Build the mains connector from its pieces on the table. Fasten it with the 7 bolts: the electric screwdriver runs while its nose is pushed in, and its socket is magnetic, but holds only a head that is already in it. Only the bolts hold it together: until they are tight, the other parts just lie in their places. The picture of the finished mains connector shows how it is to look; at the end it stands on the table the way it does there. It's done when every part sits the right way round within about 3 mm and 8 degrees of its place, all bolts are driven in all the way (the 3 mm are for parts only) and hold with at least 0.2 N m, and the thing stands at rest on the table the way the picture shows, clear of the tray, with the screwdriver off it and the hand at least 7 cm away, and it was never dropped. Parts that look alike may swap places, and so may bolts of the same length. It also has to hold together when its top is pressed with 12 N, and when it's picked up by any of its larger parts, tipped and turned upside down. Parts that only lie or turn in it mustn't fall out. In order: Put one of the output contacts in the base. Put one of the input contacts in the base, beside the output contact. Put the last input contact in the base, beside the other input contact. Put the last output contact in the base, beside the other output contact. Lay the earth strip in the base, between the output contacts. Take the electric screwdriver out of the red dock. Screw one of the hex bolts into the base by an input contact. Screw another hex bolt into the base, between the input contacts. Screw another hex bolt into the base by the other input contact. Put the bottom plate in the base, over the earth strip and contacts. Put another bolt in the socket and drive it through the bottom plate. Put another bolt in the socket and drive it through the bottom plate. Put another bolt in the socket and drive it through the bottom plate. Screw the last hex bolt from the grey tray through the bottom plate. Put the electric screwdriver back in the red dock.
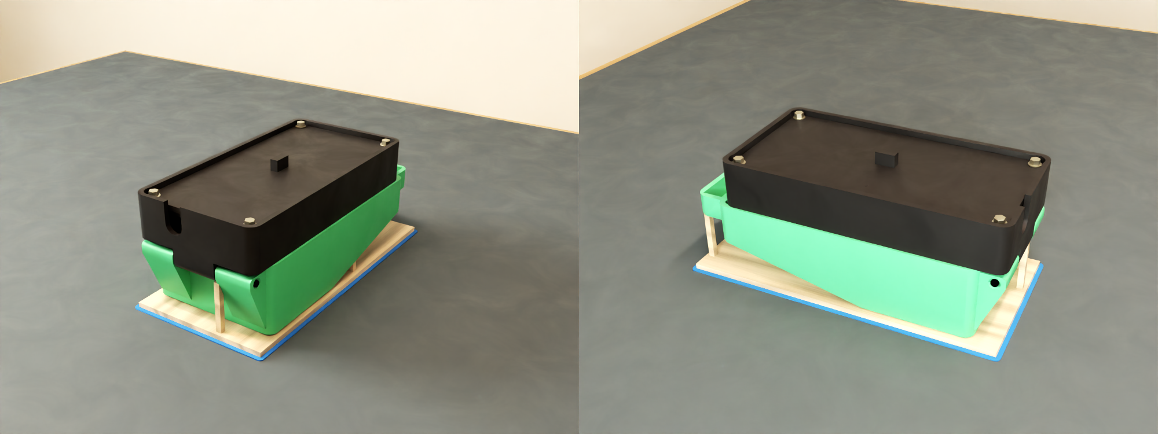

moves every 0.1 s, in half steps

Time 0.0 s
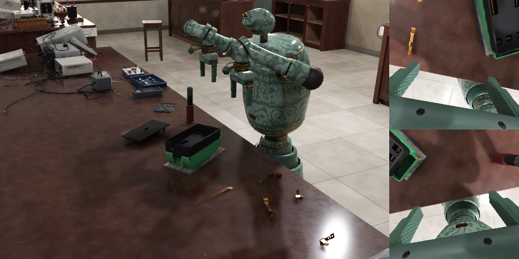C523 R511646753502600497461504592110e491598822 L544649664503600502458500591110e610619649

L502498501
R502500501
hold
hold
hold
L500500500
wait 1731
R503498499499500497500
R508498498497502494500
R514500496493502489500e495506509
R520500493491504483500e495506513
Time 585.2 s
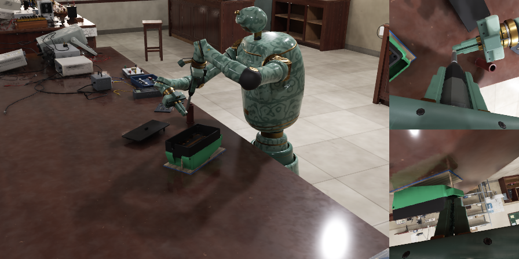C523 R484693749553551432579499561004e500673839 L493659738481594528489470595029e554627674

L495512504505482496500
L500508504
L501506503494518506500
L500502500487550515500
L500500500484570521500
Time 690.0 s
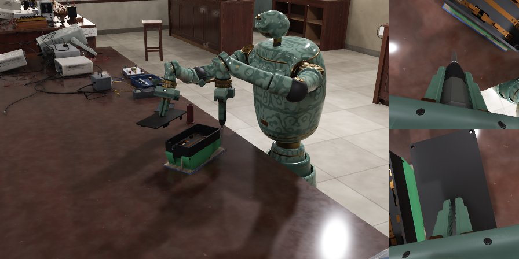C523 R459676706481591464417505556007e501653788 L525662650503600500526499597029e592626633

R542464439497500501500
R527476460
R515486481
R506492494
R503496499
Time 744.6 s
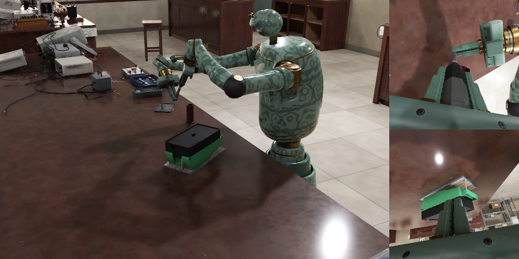C523 R472677761532572438589500546004e514650829 L482650743473583550504449586029e538631661

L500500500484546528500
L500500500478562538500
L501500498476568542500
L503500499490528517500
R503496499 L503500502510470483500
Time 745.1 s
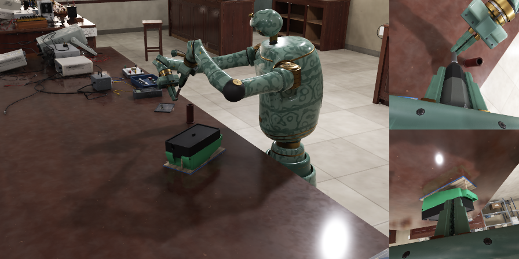C523 R472677761531572438589500546004e514650829 L482650743474583549552469580029e537635662

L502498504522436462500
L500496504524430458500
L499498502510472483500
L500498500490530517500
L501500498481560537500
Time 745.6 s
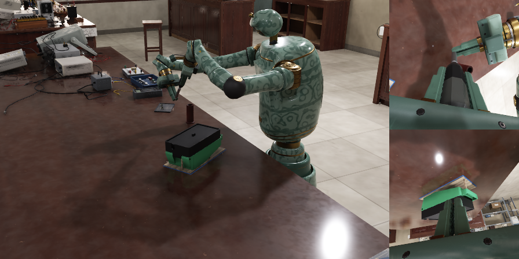C523 R472676761531572438589501546004e514650829 L482650743474583550522455587029e537632662

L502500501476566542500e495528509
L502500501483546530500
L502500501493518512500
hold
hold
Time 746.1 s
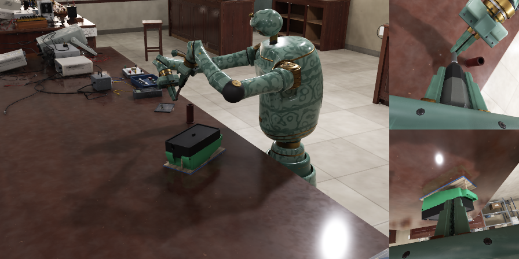C523 R472677761531572438589500546004e514650829 L482651743473583549557473577029e537637663

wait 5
L500498500
R503498499500500500514
R503498499500500500512
R502500501
hold
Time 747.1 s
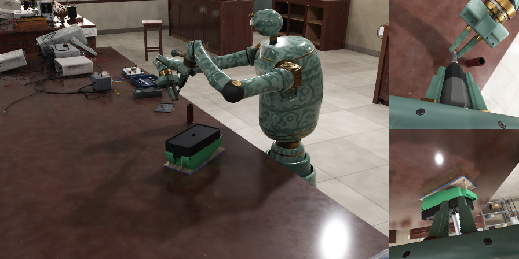C523 R472677761531572438589500546016e514650829 L482651743473583549557473578029e537636663

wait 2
R502498501 L503496499
R501496503 L504494498
R497490510 L504490493
R492482523 L505482480498500499500
R486482540502498504500 L504478461495500497500
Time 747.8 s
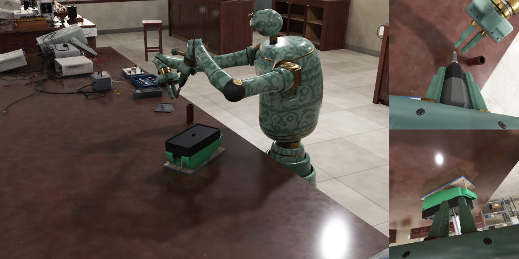C523 R471675764531572438589500546016e514649830 L482649741473584548557473578029e537635662

R484494560508494509500 L498484435490502494500
R482510580513490514500 L492490413484502491500
R482528591515488518500 L486498400481502489500
R483540598518486522500 L482502395478502490500
R484544604519486523500e512520548 L479504391478502490500
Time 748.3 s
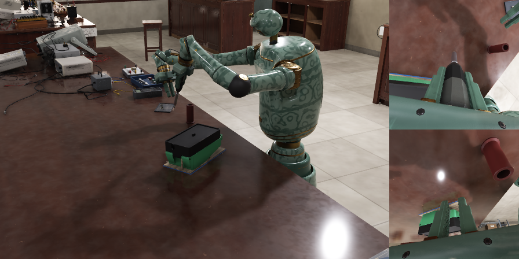C523 R465680788524584451583508555016e515648840 L479648715483592534557481580029e542629657

R484544604520486521500 L480504390476502489500
R484542601521484519500 L480504390476502489500
R484542601521484519493 L481504392478500490500
R484540601520484518500 L479504391478500490500
R485540602520484518500 L479504391476502489500
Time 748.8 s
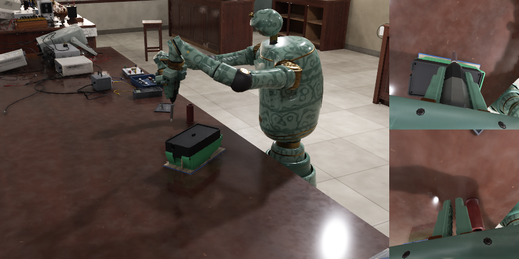C523 R460691815514595470572511568007e519652852 L473650685494599516556491582029e543623657

R483540603522484517500 L477504390476502489500
R481540602522484517500 L480504399478502490500
R481540602522484517500 L485506413482502492500
R482540596522484515500 L491510439485502494500
R486540582519486511500 L495508465490500497500
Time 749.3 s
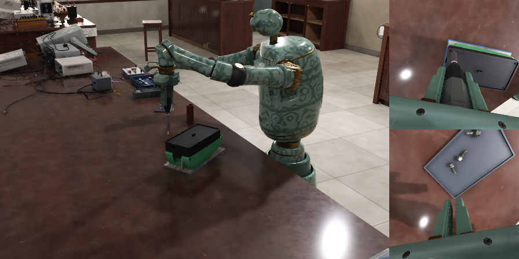C523 R454702842502600491560506580007e523656860 L469652663502600500557499582029e538620663

R489542563516490509500 L498506483
R494536535509494508500 L500502496498500499500
R499526513
R501514503
hold
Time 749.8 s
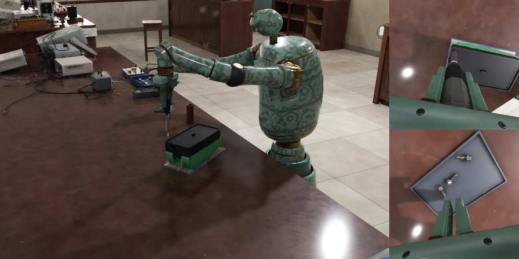C523 R453709848499600496556504583007e525659862 L469653662503600499557499582029e537620665

R501500498
hold
hold
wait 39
L505504503498500503500
L512514507492500509500
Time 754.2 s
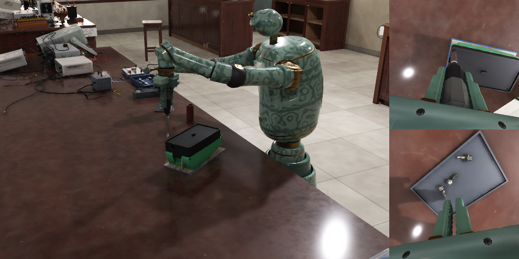C523 R453710848499600496556504583007e525659862 L469654662501600498557501582029e538621663

L517522510490500513500
L519526511491500511500
L516520509495500509500
L509512505
L503504502
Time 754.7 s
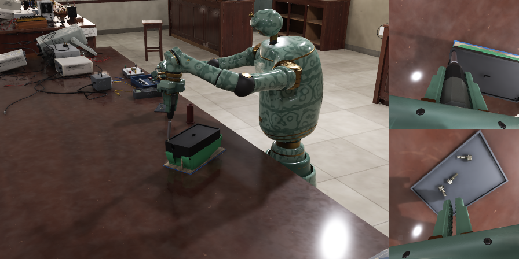C523 R453709848499600496556504583007e525659862 L472660664493599492557511582029e545627654

L502500504
L498498499502500497500
L491496492508500491500
L485496489510500487500
L485498489509500489500
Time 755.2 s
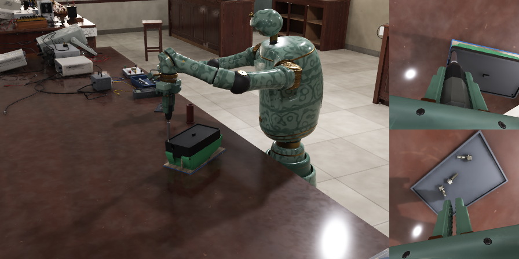C523 R453709848499600496556504583007e525659862 L470660663499600497557503582029e541625658

L493498492505502491500
L499496497
L501496498500500500500
hold
hold
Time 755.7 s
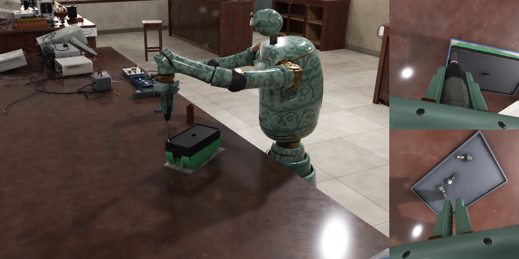C523 R453710848499600496556504583007e525659862 L469660661503600499557499582029e538624662

hold
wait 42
R502498501500494500500
R500498500500484500500
R500496500500468500500
R500496500500450500500
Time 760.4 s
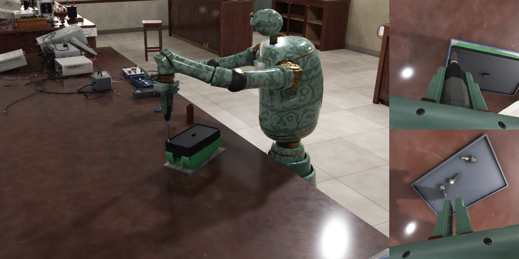C523 R453709848499600496545504589007e525659861 L469660661503600499557499582029e538624662

R498494499500436500500
R499494497500428500500
R499494497500424500500
R498494499500424500500
R496494500499426502500
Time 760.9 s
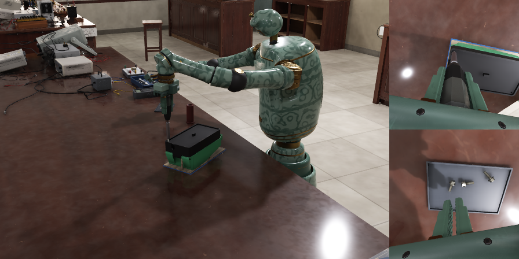C523 R451708846502600496481504598007e524659860 L469660661503600499557499582029e538624662

R497494498499424502500
R498494499502424501500
R498494499502424501500
R498494499500424500507
R498494499500424500500
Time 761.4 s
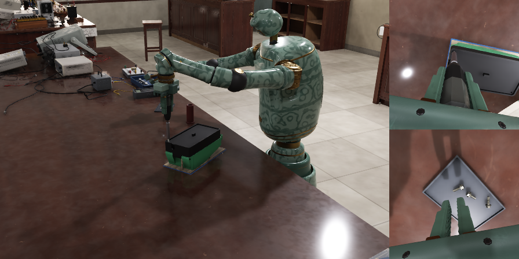C523 R450707845504600498421504561014e523659858 L469660661503600499557499582029e538624662

R498494499500424500500
R498494499500424500500
R498494499500424500500
R499494497500424500500
R499494497499424502500
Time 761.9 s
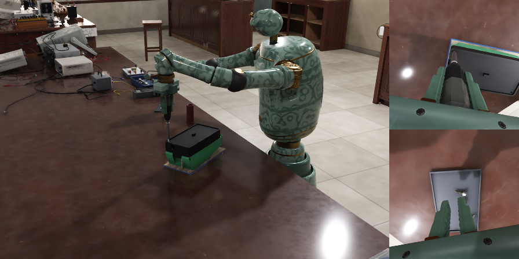C523 R451706843504600501400504493014e523658857 L469660661503600499557499582029e538624662

R498494499499426502500
R497494501500424500500
R497494498502424501500
R498496499502424501500
R498498499500428500500
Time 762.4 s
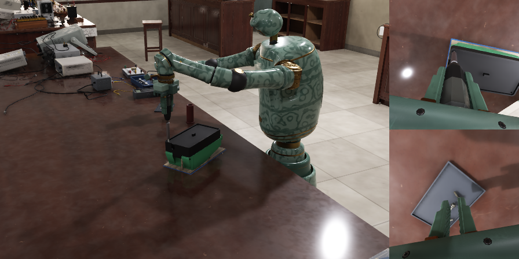C523 R451705843502600503429504430014e522658856 L469660661503600499557499582029e538624662

R498504499500440500500
R501516498500456500500
R501522498500472500500
R500518500
R502512501
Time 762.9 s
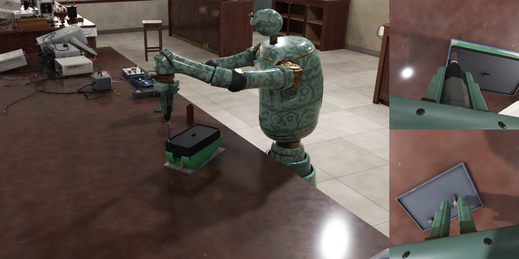C523 R451709843502600504458504409014e522659854 L469660661503600499557499582029e538624662

hold
hold
hold
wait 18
L502500501
L502506501
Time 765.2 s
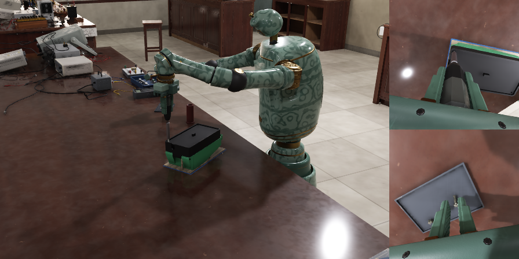C523 R452710843501600504458504409014e522660854 L469660661503600499557499582029e538625662

L502510501
L502510501
L503510499
L503510499
L503512499
